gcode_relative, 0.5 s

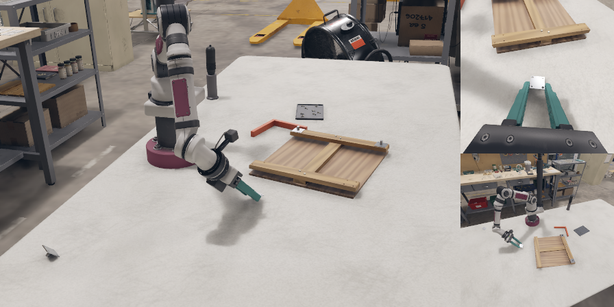R 292 -211 787, 37 58 -73, 84 -54 0, 31. Camera 624 -1317 1419, -30 86 -41, 95 31 -4

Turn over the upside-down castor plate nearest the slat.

G91 G1 X-1.4 Y4.7 Z11.4 A-19.0 B12.4 C-14.3 S0.4
